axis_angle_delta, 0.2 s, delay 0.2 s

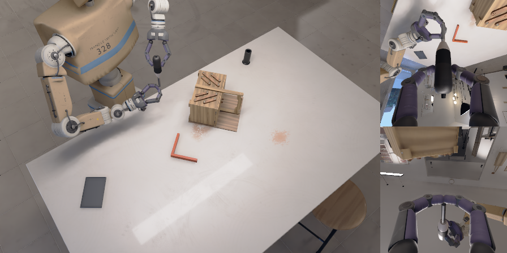R 366 -13 967, 51 83 22, -85 52 3, 0, tips 0 -6 129, 0 6 130. L 363 -13 1137, 27 -54 -80, 88 47 -2, 28, tips 0 22 145, 0 -23 146. Base. Camera 996 -780 2135, -28 47 -84, 85 52 0

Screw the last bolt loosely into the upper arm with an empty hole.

right position: 0.0 0.0 0.1; thumb: 0.0 0.6 -0.5; index: 0.0 -0.7 -0.3
left position: 0.0 0.0 -0.5; gripper: 1.3; thumb: 0.0 -2.7 -1.2; index: 0.0 4.1 -2.2
base: 0.0 0.0 0.0
